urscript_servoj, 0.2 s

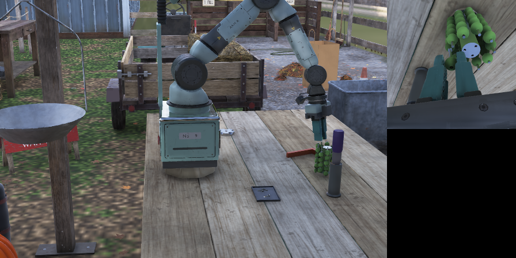R joints -6 40 -14 113 5 21 41, 466 -103 148, 11 -13 -99, 78 63 0, 17. Camera -119 -1804 694, 7 96 -28, 100 -8 0
servoj([-0.0966, 0.7068, -0.2478, 1.9689, 0.0943, 0.3648, 0.7237])
rq_move(210)

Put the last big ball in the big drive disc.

servoj([-0.0783, 0.7331, -0.2426, 1.9565, 0.0994, 0.3472, 0.7157])
rq_move(254)
